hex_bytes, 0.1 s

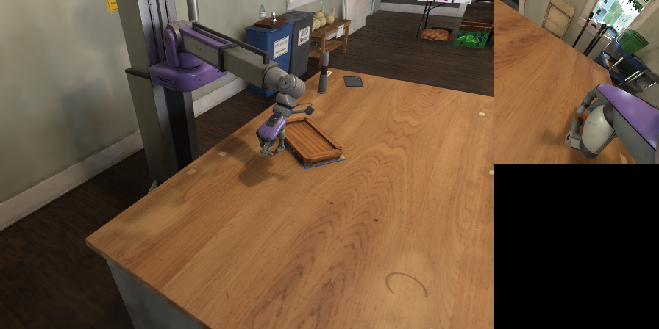R 76 603 905, 7 100 -3, -75 3 -65, 0, tips 18 33 104, 18 63 104, 7 32 70, -8 29 64, -17 31 56. Base. Camera 698, -1 58 82, 100 2 0

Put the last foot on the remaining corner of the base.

8266F1846800800800FFF800800800800800800800800800800800800800800800800800800
